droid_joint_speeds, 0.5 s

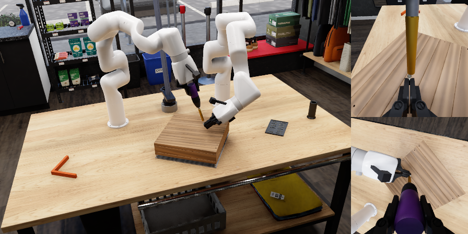R joints 35 -1 1 105 11 61 17, 473 10 340, 12 29 -95, 27 -93 -25, 36. L joints 5 13 4 129 70 62 -135, 483 86 145, -8 -84 -54, -100 9 0, 2. Camera 1753 -375 946, -85 20 -49, 26 96 -6

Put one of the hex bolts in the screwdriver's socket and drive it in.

[0.00, 0.00, 0.00, 0.00, 0.00, 0.00, 0.00, 1.00, 0.00, -0.04, 0.00, 0.01, -0.02, 0.02, 0.03, 1.00]
